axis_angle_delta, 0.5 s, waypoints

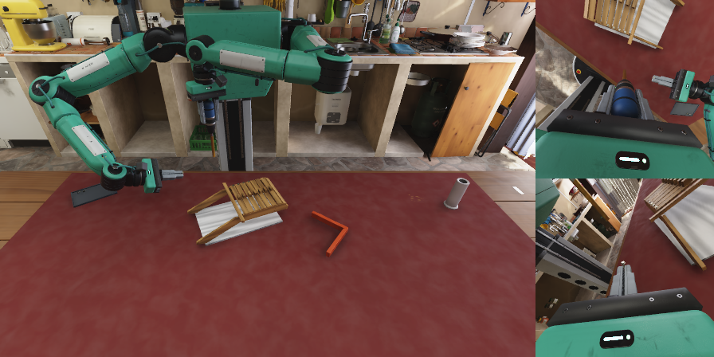R 319 -261 101, -27 91 -32, 87 10 -48, 2. L 306 -128 302, 0 -1 -100, 29 -96 1, 36. Base. Camera 1194 -165 700, -77 21 -60, 25 97 1

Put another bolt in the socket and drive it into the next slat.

right position: 0.5 6.1 1.0; rotation: 0.55 -0.80 0.23 28.8; gripper: 0.0
left position: -0.1 -0.1 0.1; rotation: 0.35 -0.13 -0.93 0.6; gripper: 0.0
base: 0.0 0.0 0.1
